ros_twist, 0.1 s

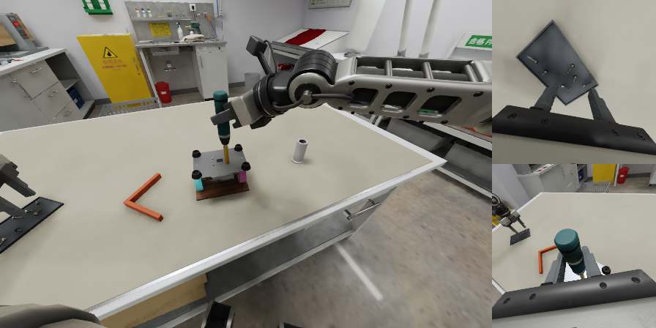R 460 153 245, 30 82 -49, 94 -34 0, 31. L 243 668 46, 1 0 -100, 79 61 0, 57. Base. Head 13 42. Camera 121 18 416, 73 17 -67, 22 -98 0

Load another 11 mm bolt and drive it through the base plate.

right_twist: {linear: {x: -0.007, y: -0.005, z: 0.004}, angular: {x: 0.00, y: 0.00, z: 0.00}}
right_gripper: {position: 0.021}
left_twist: {linear: {x: 0.000, y: 0.000, z: -0.040}, angular: {x: 0.00, y: 0.00, z: 0.00}}
left_gripper: {position: 0.034}
cmd_vel: {linear: {x: 0.000, y: 0.000}, angular: {z: 0.00}}
head: {pan: 0.00, tilt: 0.00}
